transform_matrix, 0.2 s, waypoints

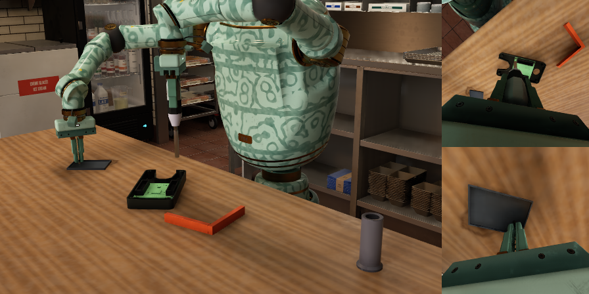R 537 -330 780, 0 0 -100, 96 -28 0, 4. L 436 44 993, 0 0 -100, 71 71 0, 33. Base. Camera 1209 1150 1266, -61 -74 -28, -76 64 -2
right matrix: 0.280 0.960 -0.001 0.537 0.960 -0.280 0.000 -0.330 0.000 -0.001 -1.000 0.780; gripper: 0.004
left matrix: -0.706 0.708 0.002 0.436 0.708 0.706 0.000 0.044 -0.001 0.002 -1.000 0.993; gripper: 0.033
base: 0.000 0.000 0.000

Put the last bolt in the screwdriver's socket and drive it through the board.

right matrix: 0.279 0.960 0.000 0.539 0.960 -0.279 0.001 -0.325 0.001 0.000 -1.000 0.779; gripper: 0.007
left matrix: -0.707 0.707 0.002 0.436 0.707 0.707 0.000 0.044 -0.001 0.002 -1.000 0.994; gripper: 0.023
